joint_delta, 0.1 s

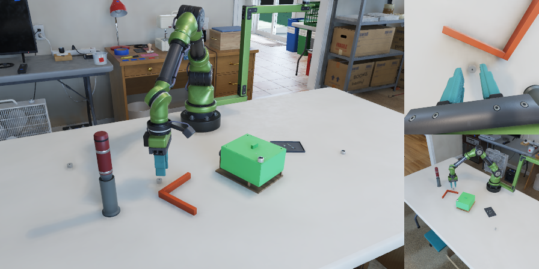R joints 33 36 -9 96 -8 57 59, 349 -291 53, 1 0 -100, 87 -49 0, 32. Camera 1163 -548 581, -81 39 -44, 43 90 1

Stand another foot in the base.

R500510501503507485504500
